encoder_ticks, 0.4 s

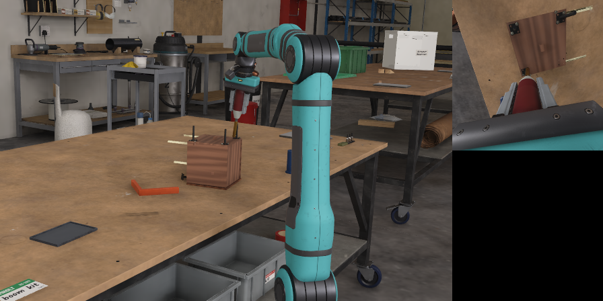R joints 43 0 93 4 77 35, 535 -427 263, 16 -7 -98, 97 20 15, 35. Base. Camera -501 1337 555, 51 -83 -21, -85 -53 3
2539,2052,3109,2089,2924,2445,35,0,0,2048

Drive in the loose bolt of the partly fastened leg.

2521,2106,3039,2055,3035,2336,0,0,0,2048
